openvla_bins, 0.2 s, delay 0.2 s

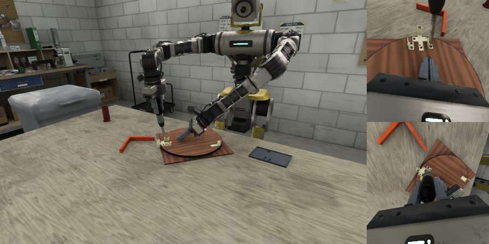R -108 -56 957, 12 87 47, 47 -47 75, 30. L -16 73 1023, -77 58 27, 5 -36 93, 2. Base. Camera 481, -4 -93 -37

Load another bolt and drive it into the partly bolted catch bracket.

128 128 128 128 128 128 46 128 128 128 128 128 128 0 128 128 128
